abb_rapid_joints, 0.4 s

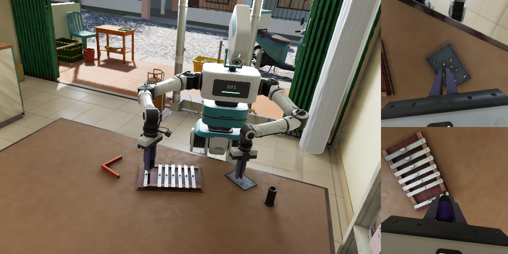R joints 86 47 -82 64 -95 92 -46, 572 -389 892, 2 -1 -100, 89 -46 2, 31. L joints 79 22 -94 92 -101 83 -96, 455 64 792, 0 0 -100, -22 98 0, 10. Torso joints 325. Base. Camera 1704 -251 1703, -89 3 -46, -2 100 9
T_ROB_R: MoveAbsJ [85.7,46.9,-81.8,63.6,-95.3,92.3,-46.1], vmax, fine, tool0;
T_ROB_R: g_MoveTo 30.7;
T_ROB_L: MoveAbsJ [79.1,21.8,-93.7,91.8,-100.5,82.5,-96.3], vmax, fine, tool0;
T_ROB_L: g_MoveTo 9.8;
Set_torso [324.8];
Set_base [0.0,0.0,0.0];

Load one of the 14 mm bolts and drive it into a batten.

T_ROB_R: MoveAbsJ [85.1,46.2,-82.0,62.2,-95.0,92.3,-46.8], vmax, fine, tool0;
T_ROB_R: g_MoveTo 20.8;
T_ROB_L: MoveAbsJ [79.1,21.7,-93.7,91.5,-100.5,82.6,-96.4], vmax, fine, tool0;
